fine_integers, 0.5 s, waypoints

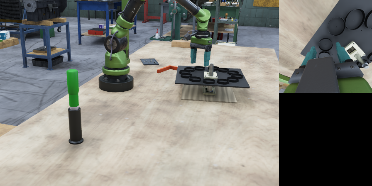R 378 154 121, 0 0 -100, 87 -50 0, 68. Camera 563 -1418 504, -28 90 -33, 95 30 1
37804,15380,12087,27215,15689,51,6840

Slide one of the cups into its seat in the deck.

37849,15482,10090,27211,15692,47,6840
